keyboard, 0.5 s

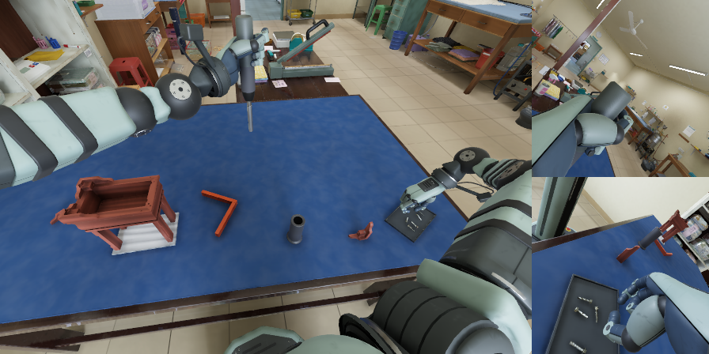R 445 558 356, 2 99 -10, -99 0 -15, 6, tips 15 26 90, 15 53 92, 6 36 62, -8 34 55. L 16 128 441, 98 -12 15, 16 7 -98, 0, tips 30 -55 86, 17 -30 60, 5 -30 59, -8 -26 55. Base. Head -23 48. Camera 1361, 0 75 67, 100 0 0

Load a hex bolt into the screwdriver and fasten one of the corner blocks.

R> f8 s2 e1 x1 L> thumb -1 0 0 index 0 1 -1
